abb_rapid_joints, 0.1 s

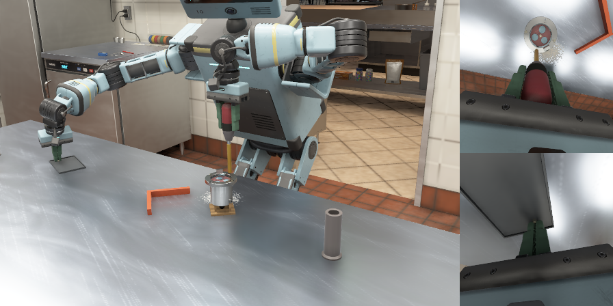R joints 92 60 -74 73 -116 90 -55, 519 -553 18, -12 -31 -94, 93 -36 0, 2. L joints 147 47 -108 117 109 -85 67, 439 206 245, -1 0 -100, 2 -100 0, 36. Torso joints 387. Base. Camera 1440 1010 630, -73 -59 -34, -62 79 -3
T_ROB_R: MoveAbsJ [91.8,59.8,-74.5,73.0,-116.4,89.6,-55.0], vmax, fine, tool0;
T_ROB_R: g_MoveTo 1.8;
T_ROB_L: MoveAbsJ [147.1,46.8,-107.6,116.7,109.4,-85.5,67.3], vmax, fine, tool0;
T_ROB_L: g_MoveTo 35.7;
Set_torso [387.2];
Set_base [0.0,0.0,0.0];

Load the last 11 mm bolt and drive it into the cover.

T_ROB_R: MoveAbsJ [91.3,59.4,-74.7,72.4,-116.3,89.2,-55.2], vmax, fine, tool0;
T_ROB_R: g_MoveTo 0.0;
T_ROB_L: MoveAbsJ [146.9,46.6,-108.4,116.8,109.1,-84.8,67.2], vmax, fine, tool0;
T_ROB_L: g_MoveTo 25.7;
Set_torso [389.3];
